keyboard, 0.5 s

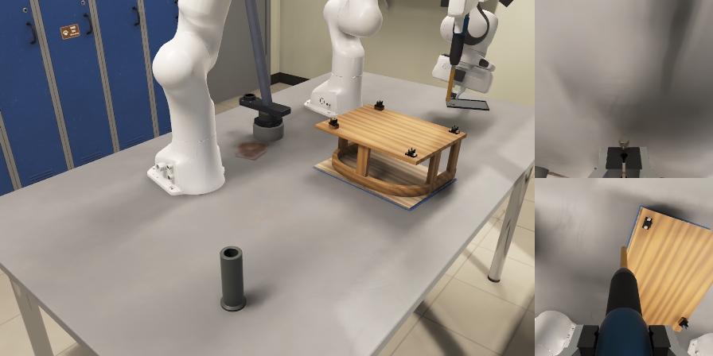R 477 230 1214, 3 100 -2, -50 0 -86, 34. L 656 541 1619, -32 92 -21, 75 11 -65, 2. Camera 620, 0 47 88, 100 0 0

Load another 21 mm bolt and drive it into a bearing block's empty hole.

R> x34 L> a41 r20 s98 i9 q34 j24 x2
